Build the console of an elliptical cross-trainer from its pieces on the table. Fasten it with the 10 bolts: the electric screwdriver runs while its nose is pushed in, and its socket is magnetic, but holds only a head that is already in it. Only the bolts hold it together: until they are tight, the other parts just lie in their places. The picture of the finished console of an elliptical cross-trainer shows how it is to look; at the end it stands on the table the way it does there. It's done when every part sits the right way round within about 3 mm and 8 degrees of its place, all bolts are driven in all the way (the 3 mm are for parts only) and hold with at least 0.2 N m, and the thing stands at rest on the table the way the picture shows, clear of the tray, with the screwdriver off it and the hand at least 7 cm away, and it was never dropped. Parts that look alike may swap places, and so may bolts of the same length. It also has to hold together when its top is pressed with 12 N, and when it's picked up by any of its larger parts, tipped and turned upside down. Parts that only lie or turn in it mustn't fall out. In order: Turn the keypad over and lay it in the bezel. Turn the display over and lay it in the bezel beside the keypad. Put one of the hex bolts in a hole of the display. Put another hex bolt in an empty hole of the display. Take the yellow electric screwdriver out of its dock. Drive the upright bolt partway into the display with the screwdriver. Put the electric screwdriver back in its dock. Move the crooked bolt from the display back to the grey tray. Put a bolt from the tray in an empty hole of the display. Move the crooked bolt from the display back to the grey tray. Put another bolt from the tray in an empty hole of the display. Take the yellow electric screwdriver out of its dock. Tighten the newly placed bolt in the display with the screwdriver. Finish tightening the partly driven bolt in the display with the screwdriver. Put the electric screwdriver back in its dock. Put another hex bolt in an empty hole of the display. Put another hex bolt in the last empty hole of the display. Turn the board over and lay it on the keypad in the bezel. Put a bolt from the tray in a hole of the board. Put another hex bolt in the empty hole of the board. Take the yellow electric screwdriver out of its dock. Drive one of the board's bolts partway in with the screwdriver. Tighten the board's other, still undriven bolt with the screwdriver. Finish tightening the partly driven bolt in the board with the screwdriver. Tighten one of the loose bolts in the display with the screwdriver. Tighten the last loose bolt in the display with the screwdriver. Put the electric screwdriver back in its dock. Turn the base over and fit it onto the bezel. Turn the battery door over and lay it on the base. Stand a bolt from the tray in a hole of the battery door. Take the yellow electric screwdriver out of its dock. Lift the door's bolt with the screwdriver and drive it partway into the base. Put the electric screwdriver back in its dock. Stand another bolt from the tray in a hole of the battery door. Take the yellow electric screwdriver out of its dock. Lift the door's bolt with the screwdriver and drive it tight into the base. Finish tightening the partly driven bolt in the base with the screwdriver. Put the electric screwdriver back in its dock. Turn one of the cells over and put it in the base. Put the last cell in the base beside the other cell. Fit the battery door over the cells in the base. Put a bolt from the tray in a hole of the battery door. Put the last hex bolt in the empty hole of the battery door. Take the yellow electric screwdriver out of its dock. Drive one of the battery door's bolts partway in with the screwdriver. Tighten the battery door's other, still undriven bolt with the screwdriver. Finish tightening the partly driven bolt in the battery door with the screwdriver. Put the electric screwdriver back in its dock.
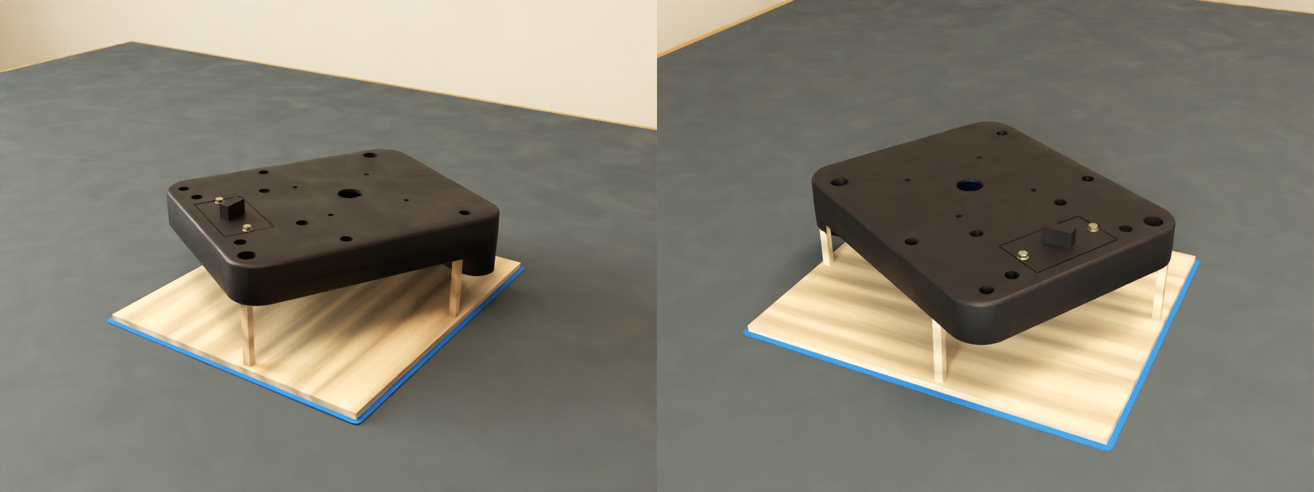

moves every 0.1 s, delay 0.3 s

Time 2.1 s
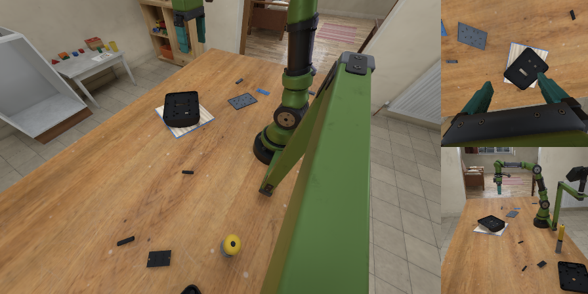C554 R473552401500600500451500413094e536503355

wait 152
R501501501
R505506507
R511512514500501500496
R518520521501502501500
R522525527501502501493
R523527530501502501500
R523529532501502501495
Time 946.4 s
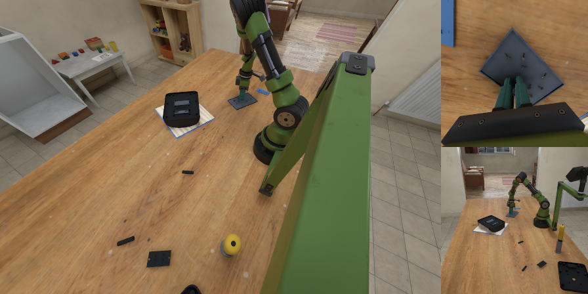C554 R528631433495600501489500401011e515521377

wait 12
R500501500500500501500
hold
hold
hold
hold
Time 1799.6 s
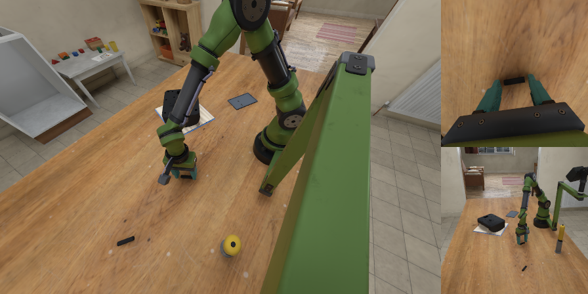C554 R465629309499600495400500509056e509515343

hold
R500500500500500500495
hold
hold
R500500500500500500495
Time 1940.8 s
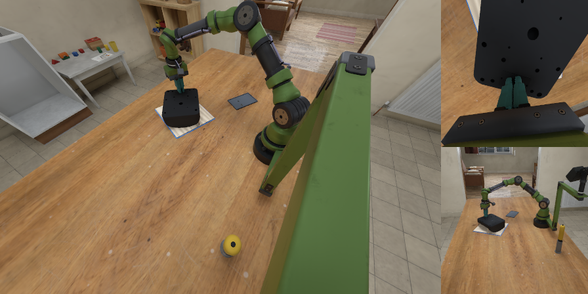C554 R446610419498600503420500440006e519532394

hold
hold
hold
hold
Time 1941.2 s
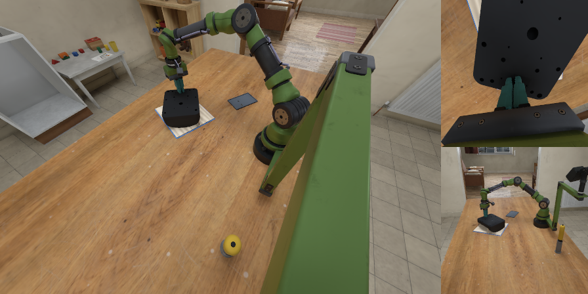C554 R446610419500600500420500440006e517534394

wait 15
R500500500500500500514
R500500500500500500510
hold
hold
hold
hold
hold
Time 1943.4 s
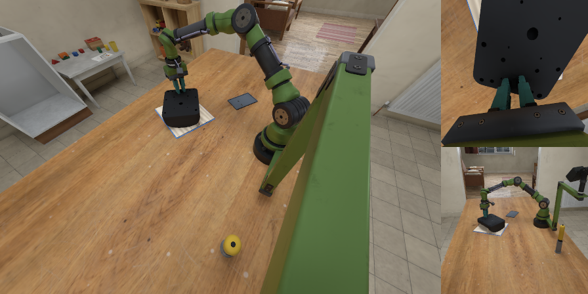C554 R446610419500600500420500440020e517534394

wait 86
R500499500
R500495500
R501490500
R504488500500503500500
R508489501500508500504
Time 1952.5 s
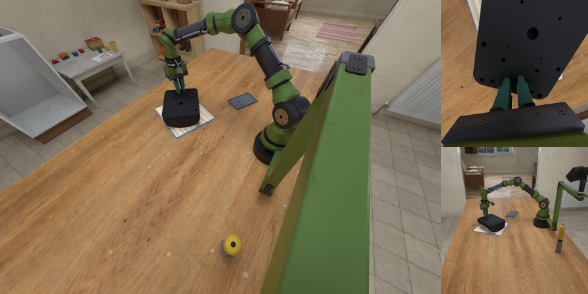C554 R446610419500600500420500440016e517534394

R512493501500513499500
R516497502500516499500
R517499502500518500500
R517500502500518500500
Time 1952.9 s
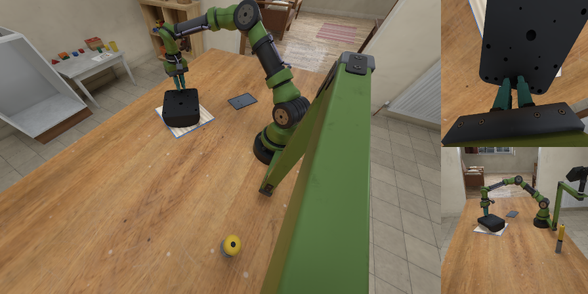C554 R448605419500600500417500444016e519531393

R517500501500518500500
R517500502501518500500e512492499
R518501503501518499500
R518501503500519499503
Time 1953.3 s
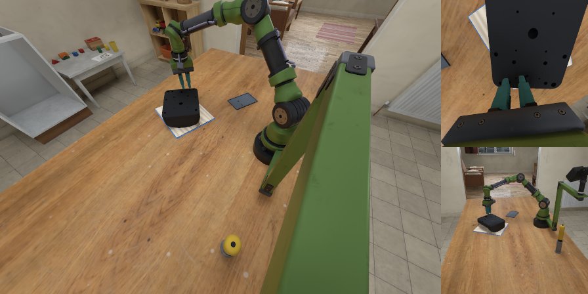C554 R455605420500600500405500468020e524526392

R517502502500519500500
R517502503500518500500
R517501503500518500496
R517501503500518500500
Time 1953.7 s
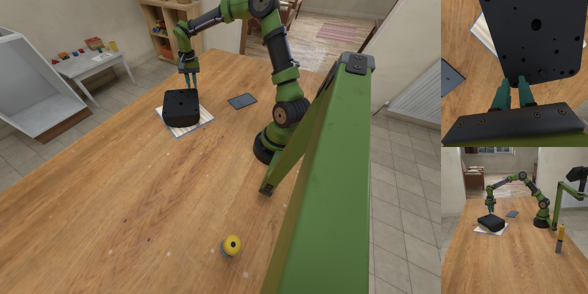C554 R463605421501600501400501496020e529523391

R517502502500518499500
R518502502500518499507
R517503502501518500500
R517504502501518500500
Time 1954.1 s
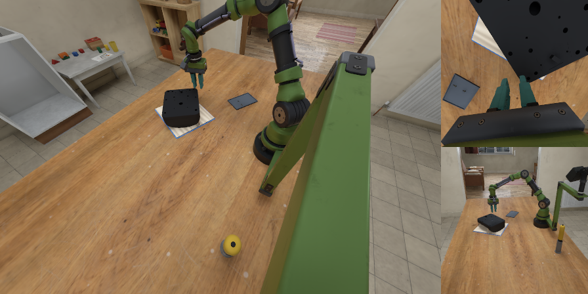C554 R471606423501600501404501527023e534518388

R517504502500518500500e508496498
R517504502500518499500
R517504502500518499500
R518504501500518500504
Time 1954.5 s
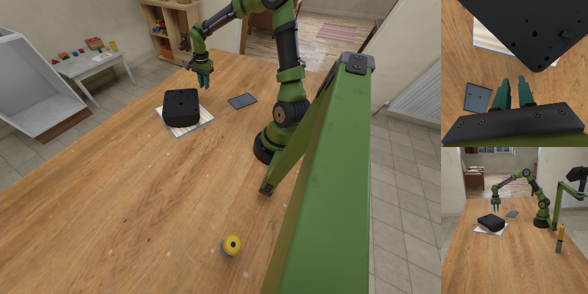C554 R478607423502600501413501549020e536516386

R518504502500519500500
R517504502500519500497
R517505502501518500500
R517506502501518499500
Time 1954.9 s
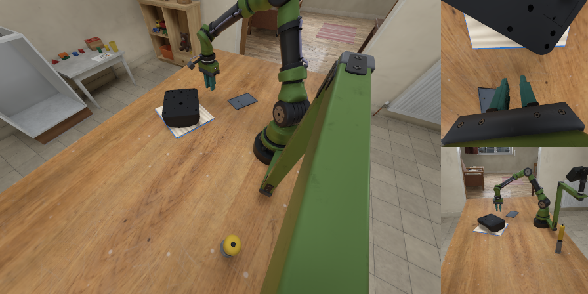C554 R485609424503600500430502572024e539514384

R517506502500518499500
R518506501500518500500e507498499
R518506501500518500500
R517507502500518500500
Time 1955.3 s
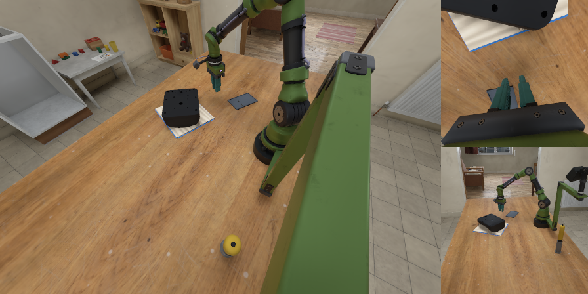C554 R493611425503600501454501589021e541512382

R516507502501518499500
R516507502501518499500
R517508503500518500500
R517508503500518500500
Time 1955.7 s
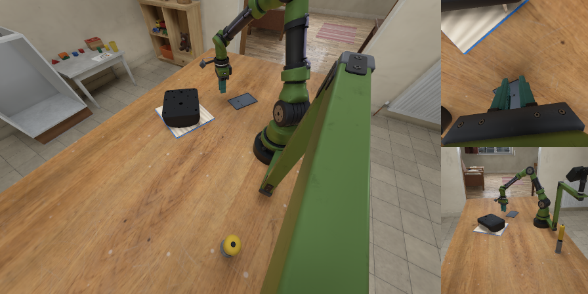C554 R501614426503600499480501598021e544511381

R517508502500518500500
R517509501500518500500
R517510501501518499500
R517510501501518499500
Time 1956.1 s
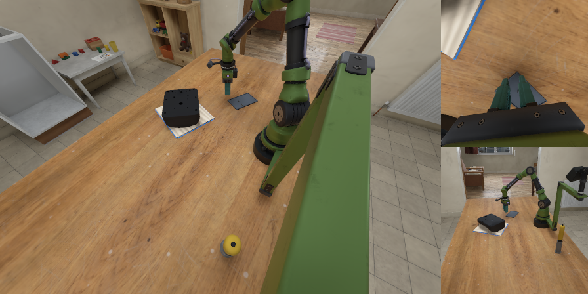C554 R508617427504600499508501600021e544511381

R516510501500517500500
R514511501500515500500e505503506
R509510501500509500500
R504507501500504500500
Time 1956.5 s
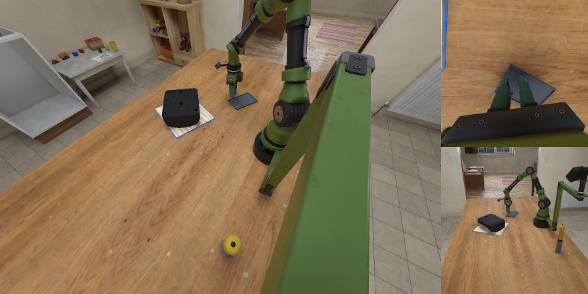C554 R517622428504600499538500592021e545511382

R501505500
R500504500
R500503500
hold
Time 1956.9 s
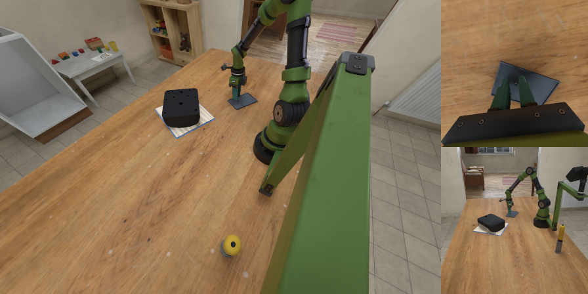C554 R520626428504600498549500587021e546512383

hold
hold
hold
hold
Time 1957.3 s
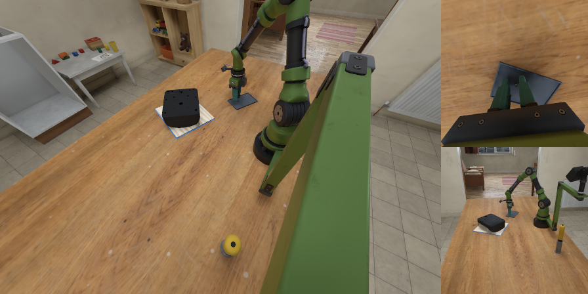C554 R520627428504600498549500587021e546513384

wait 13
R500501500500500500490
R500503499500499500500
R500506499500498500489
R500507500
R500507500
R500505500
hold
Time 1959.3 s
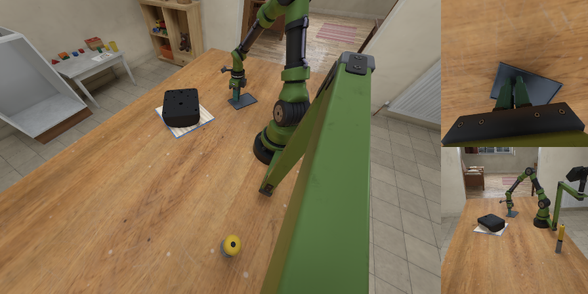C554 R520629428504600498548500588010e546513385

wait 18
R500500501
R500500501499500499500
hold
hold
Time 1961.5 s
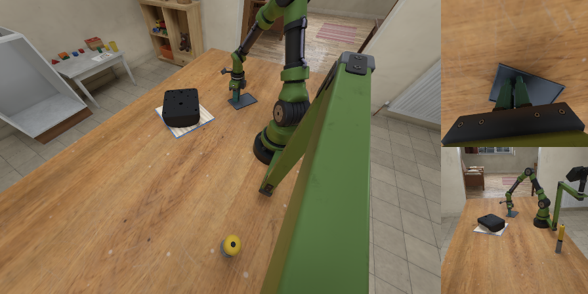C554 R520630428504600498548500588010e545514386

hold
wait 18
R500500500499500500500
hold
hold
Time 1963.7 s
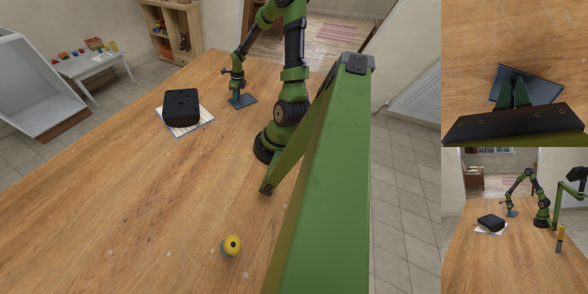C554 R520630428505600497548500588010e545515386

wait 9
R501500500500500500489
hold
R500500500
hold
hold
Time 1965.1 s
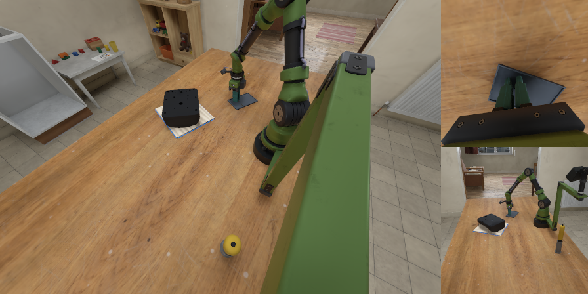C554 R520630428505600496548501588010e545515387

hold
hold
hold
hold
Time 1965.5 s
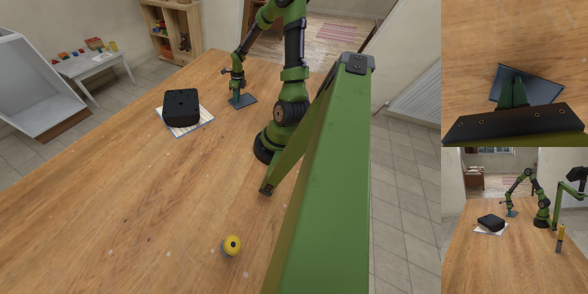C554 R520630428505600496548501588006e545515387

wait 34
R499498500
R495490501501500501500
R487484502502500503500
R468488507504501508500
R451494512507502513500
R446496513508503516500
R446495513508504516500e497505506
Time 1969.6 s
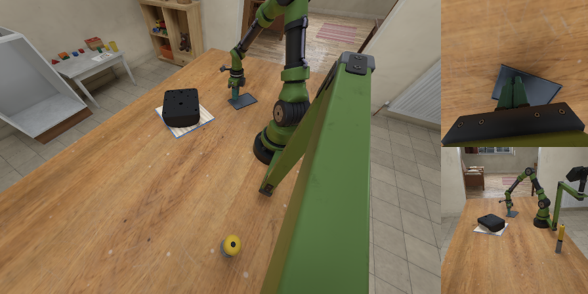C554 R517627429503600498548501588006e545513384

R446493513509504516500
R446491512509505516500
R447490513509506516500
R449489514509506516500e480504497
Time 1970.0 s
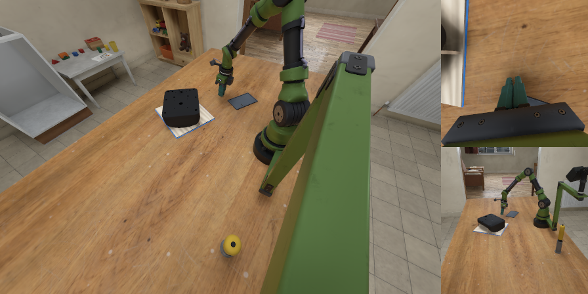C554 R495624434482598509551502586006e543515386

R452487513509507515500
R454486513510508514500
R456486512510509514500
R459485511509510514500
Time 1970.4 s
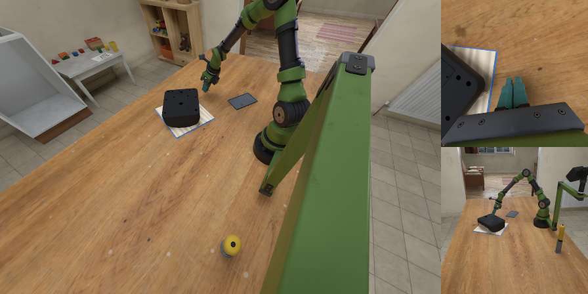C554 R472620439461589523557504582006e536516386

R463484510509511513500e477504490
R467483509509512512500
R471482509509513511500
R474483506508513510500
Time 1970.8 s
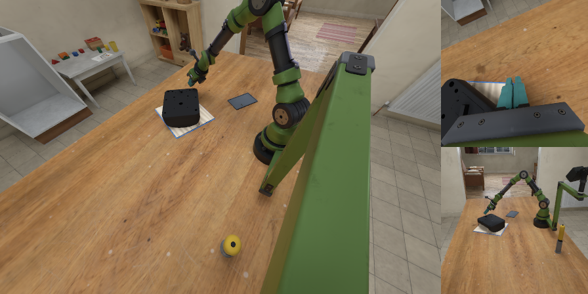C554 R453614444448575541567506574006e526518383

R478485503507514509500
R482487500507515508500
R486488498507515507500
R489490496506516506500
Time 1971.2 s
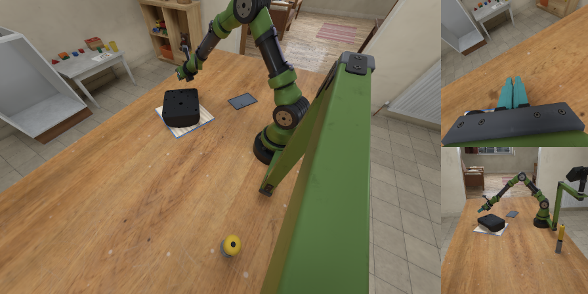C554 R440606448446560559578510562006e516520377

R492492492506517505500
R496494488505518503500
R500496484505518501500
R504499480504518499500
